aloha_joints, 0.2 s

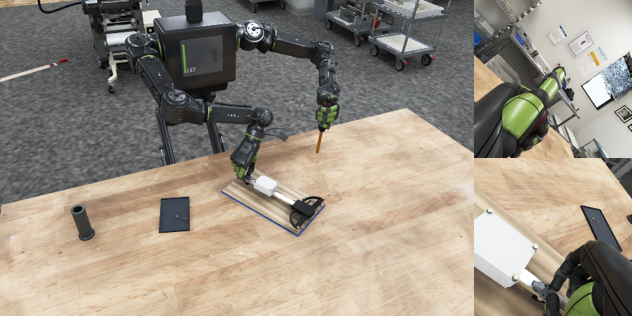R joints 76 -5 -98 72 54 -107 135, 489 26 30, -1 0 -100, 53 -85 0, 0, tips 18 37 105, 19 55 107, 6 45 65, -10 42 58, -22 41 52. L joints 46 69 -56 104 44 13 121, 550 219 293, 25 -96 11, -96 -26 -6, 0, tips 67 -95 79, 21 -45 81, 5 -38 75, -12 -37 74, -29 -51 78. Torso joints 364. Base. Camera 1402 -383 907, -73 30 -62, 37 93 1
[0.803, 1.211, -0.981, 1.822, 0.763, 0.230, 2.120, 0.00, 0.067, -0.095, 0.079, 0.021, -0.045, 0.081, 0.005, -0.038, 0.075, -0.012, -0.037, 0.074, -0.029, -0.051, 0.078, 1.333, -0.084, -1.714, 1.256, 0.941, -1.860, 2.363, 0.00, 0.018, 0.037, 0.105, 0.019, 0.055, 0.107, 0.006, 0.045, 0.065, -0.010, 0.042, 0.058, -0.022, 0.041, 0.052, 0.364, 0.000, 0.000, 0.000]

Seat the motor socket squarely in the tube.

[0.806, 1.213, -0.983, 1.824, 0.760, 0.226, 2.121, 0.00, 0.065, -0.096, 0.080, 0.022, -0.045, 0.078, 0.005, -0.039, 0.072, -0.012, -0.038, 0.072, -0.029, -0.052, 0.077, 1.330, -0.081, -1.702, 1.256, 0.948, -1.880, 2.394, 0.00, 0.018, 0.040, 0.104, 0.019, 0.053, 0.106, 0.006, 0.044, 0.065, -0.010, 0.042, 0.058, -0.021, 0.041, 0.053, 0.364, 0.000, 0.000, 0.000]
